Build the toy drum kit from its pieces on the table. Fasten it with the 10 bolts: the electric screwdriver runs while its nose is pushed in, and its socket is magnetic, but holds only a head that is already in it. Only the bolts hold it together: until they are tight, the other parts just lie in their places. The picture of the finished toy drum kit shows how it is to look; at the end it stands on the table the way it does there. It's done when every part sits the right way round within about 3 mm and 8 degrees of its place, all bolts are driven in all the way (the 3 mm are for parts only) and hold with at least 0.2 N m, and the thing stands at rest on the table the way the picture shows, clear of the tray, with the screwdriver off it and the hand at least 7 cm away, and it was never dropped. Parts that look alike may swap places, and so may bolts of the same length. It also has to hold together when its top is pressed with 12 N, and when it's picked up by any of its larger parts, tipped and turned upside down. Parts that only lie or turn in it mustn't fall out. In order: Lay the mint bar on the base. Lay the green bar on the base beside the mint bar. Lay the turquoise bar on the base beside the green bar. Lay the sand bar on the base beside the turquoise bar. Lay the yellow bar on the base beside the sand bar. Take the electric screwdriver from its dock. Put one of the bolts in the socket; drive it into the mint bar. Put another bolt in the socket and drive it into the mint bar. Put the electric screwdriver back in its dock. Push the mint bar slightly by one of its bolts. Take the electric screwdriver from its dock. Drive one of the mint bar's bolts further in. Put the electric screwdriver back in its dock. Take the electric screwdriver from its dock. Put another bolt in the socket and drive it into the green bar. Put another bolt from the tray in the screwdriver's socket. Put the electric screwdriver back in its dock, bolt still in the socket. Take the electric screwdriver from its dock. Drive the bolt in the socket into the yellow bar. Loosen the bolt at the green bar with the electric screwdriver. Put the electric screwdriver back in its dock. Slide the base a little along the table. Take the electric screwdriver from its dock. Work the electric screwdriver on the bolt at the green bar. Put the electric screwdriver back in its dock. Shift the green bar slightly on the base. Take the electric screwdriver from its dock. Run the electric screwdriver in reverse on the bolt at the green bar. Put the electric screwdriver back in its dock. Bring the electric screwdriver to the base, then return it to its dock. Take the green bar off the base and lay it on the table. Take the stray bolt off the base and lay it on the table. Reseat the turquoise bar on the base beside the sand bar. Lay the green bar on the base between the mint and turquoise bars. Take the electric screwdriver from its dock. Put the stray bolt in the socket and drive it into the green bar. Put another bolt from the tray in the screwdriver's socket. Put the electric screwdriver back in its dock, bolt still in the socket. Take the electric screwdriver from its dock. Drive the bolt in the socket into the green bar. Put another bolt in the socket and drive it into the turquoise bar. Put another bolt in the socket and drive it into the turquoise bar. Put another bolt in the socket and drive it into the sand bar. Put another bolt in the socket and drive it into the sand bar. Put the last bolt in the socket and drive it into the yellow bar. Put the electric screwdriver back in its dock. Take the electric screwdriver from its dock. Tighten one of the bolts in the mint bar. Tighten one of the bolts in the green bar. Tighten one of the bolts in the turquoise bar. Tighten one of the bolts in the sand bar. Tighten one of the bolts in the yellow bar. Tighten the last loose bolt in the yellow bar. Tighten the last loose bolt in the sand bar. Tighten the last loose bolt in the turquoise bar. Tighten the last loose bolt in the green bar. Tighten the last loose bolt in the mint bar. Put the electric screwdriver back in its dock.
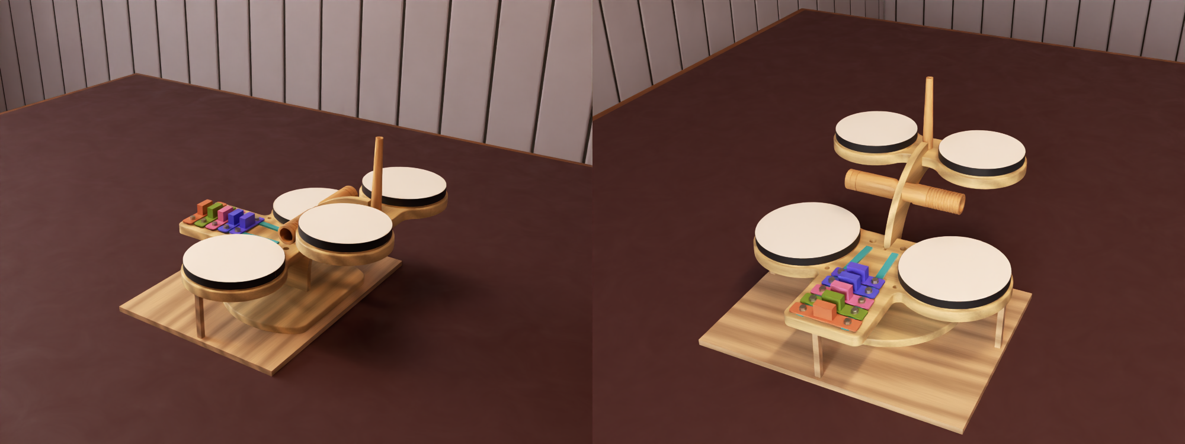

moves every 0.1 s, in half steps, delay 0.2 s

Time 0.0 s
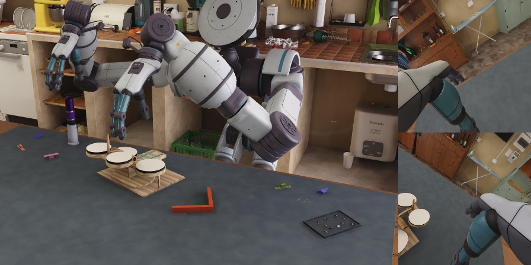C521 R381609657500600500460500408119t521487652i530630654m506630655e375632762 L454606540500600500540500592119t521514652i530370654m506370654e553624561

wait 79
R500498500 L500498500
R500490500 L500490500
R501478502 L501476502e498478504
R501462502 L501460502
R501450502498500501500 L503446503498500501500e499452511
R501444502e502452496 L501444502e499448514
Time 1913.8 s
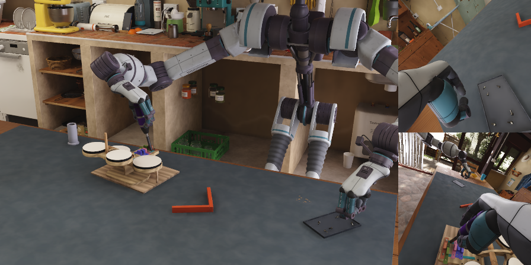C521 R447649658522598503569487428025t522536653i533580654m509583653e451635770 L609678541500600500578500562000t524456634i527428636m509446593e719626626

R498494501498494501500
hold
R499494503500496500500
R501494502500494500500
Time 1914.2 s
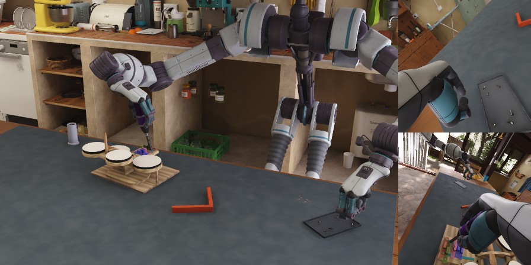C521 R447648657521598503571487431025t522536653i533580654m509583653e451635769 L609678540500600500578500563000t524456634i527428636m509446593e719626626

R500494500498494501500i499492498
R500494500498494501500
R498492501499494498500
R498492501499494498500
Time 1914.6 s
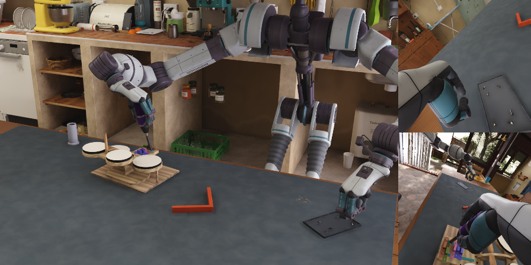C521 R447648658521598503574486434025t522536653i533580654m509583653e451635768 L609678540500600500578500562000t524456634i527428636m509446593e719626626

hold
hold
hold
hold
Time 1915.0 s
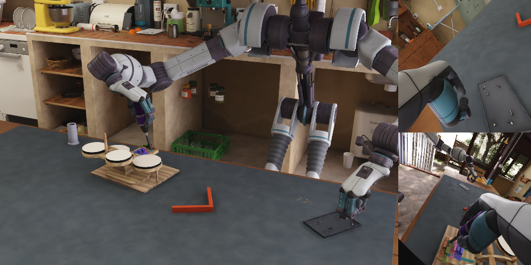C521 R447648658521598503576485436025t522536653i533580654m509583653e451635767 L609678540500600500578500562000t524456634i527428636m509446593e719626626

Rt500526491
hold
hold
Rm499483493
hold
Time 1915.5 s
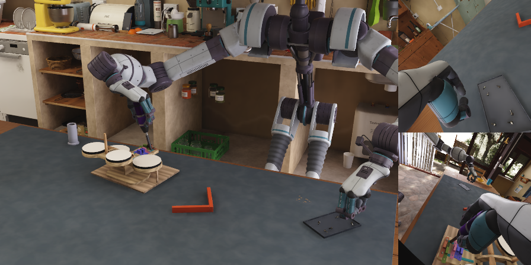C521 R447648658521598503576485436025t522536653i533580654m509583653e451635767 L609678540500600500578500562000t524456634i527428636m509446593e719626626

hold
R501496502
R503500501
R503502501
R503504501
hold
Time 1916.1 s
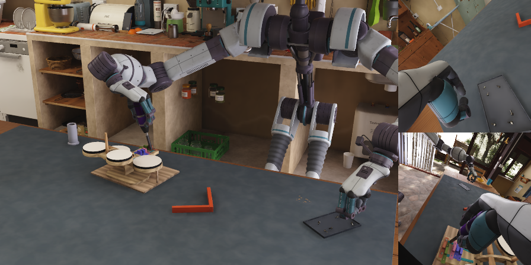C521 R447648658521598503576485436025t522536653i533580654m509583653e451635767 L609678541500600500578500562000t524456634i527428636m509446593e719626626

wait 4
R500502500
Rt501526491
hold
hold
R500500500
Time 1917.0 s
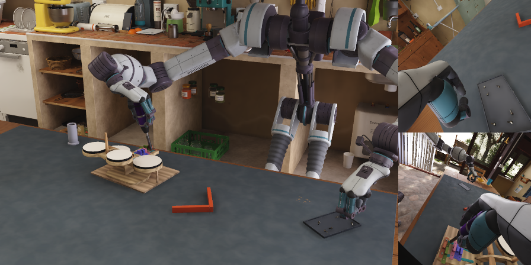C521 R447648658521598503576485436025t522536653i533580654m509583653e451635767 L609678541500600500578500562000t524456634i527428636m509446593e719626626

R500500500501504502500
R500500500503510501500
R500498500500504500500
R498498501497492499500
R497498499500496500500
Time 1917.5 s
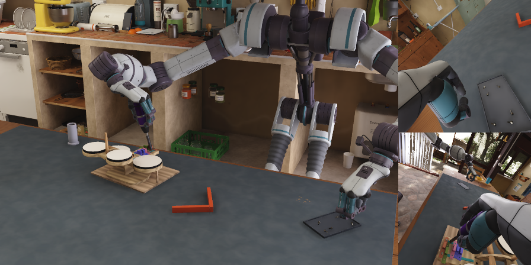C521 R447648658521598503573486433025t522536653i533580654m509583653e451635768 L609678541500600500578500562000t524456634i527428636m509446593e719626626

R499496498503510501500
R502494499500506500500
R501494502497492499500
R500494500498494501500
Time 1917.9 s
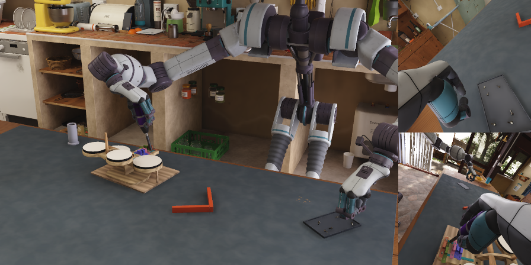C521 R447648658521598503573486433025t522536653i533580654m509583653e451635768 L609678540500600500578500562000t524456634i527428636m509446593e719626626

R499496498503508501500
R500496500503506501500
R500496500497494499500
R500496500497496499500
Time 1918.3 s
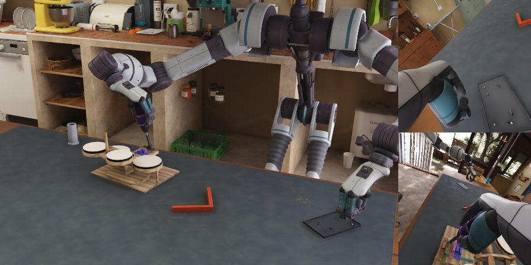C521 R447648658521598504573487433025t522536653i533580654m509583653e451634768 L609678540500600500578500562000t524456634i527428636m509446593e719626626

R500498500502508499500e497494511
R500496500503508501500
R500494500500500500500
R500496500498496501500
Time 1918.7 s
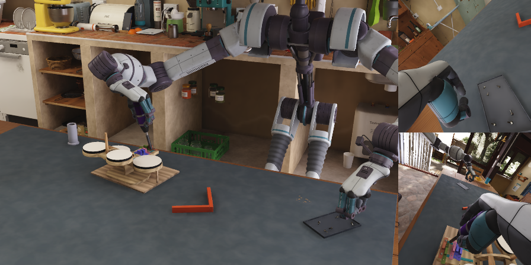C521 R447647657522598503572486432025t522536653i533580654m509583653e451634769 L609678540500600500578500562000t524456634i527428636m509446593e719626626

R500498500
hold
hold
hold
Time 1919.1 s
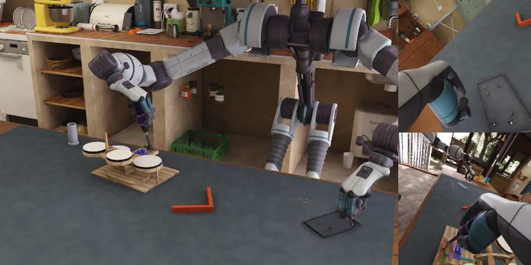C521 R447647657521598503573486433025t522536653i533580654m509583653e451634768 L609678540500600500578500562000t524456634i527428636m509446593e719626626

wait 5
R500496500502504499500
R498494501503514501500
R498490501506528501500
R499486503507540500500i498491497
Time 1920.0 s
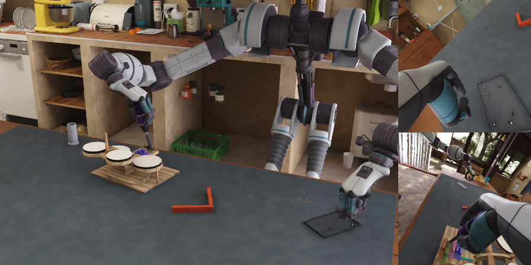C521 R447647657521598503572487432025t522536653i533580654m509583653e451633769 L609678540500600500578500563000t524456634i527428636m509446593e719626626

R498484501510550501500
R497484499512556500500
R500486500512558500500
R502488499510558501500
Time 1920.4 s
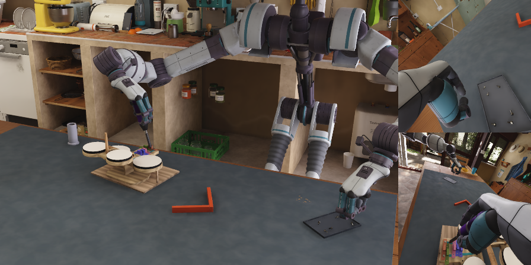C521 R446645658522598503548493412025t522536653i533580654m509583653e450630778 L609678541500600500578500562000t524456634i527428636m509446593e719626626

R502490499510560501500
R502494499512562500500
R502494499512560500500
R502496499513558502500
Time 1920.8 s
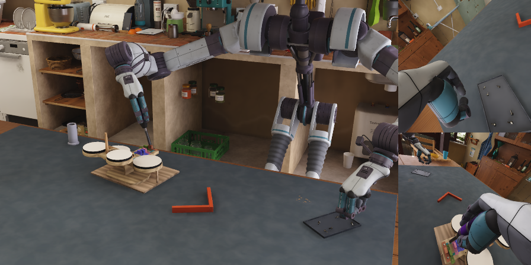C521 R447643657523597503507501400025t522536653i533580654m509583653e449624788 L609678541500600500578500562000t524456634i527428636m509446593e719626626

R502496499513558502500
R502498499513560502500
R499498498511560503500
R499498498511558503500
